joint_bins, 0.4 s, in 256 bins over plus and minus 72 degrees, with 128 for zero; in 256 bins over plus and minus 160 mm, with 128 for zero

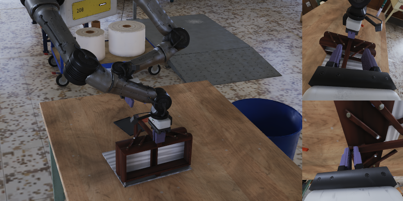R joints 61 14 -100 67 68 -64 -6, 529 -60 184, 0 0 -100, -92 39 0, 10. L joints 41 21 -107 111 -36 -83 -82, 372 -15 277, 90 -26 -36, -28 -96 0, 54. Torso joints 599. Base. Camera 1549 -1257 1174, -59 66 -46, 74 67 2

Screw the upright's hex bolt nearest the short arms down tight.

132 127 119 128 134 133 38 27 128 128 128 128 128 128 128 147 129 128 128 128
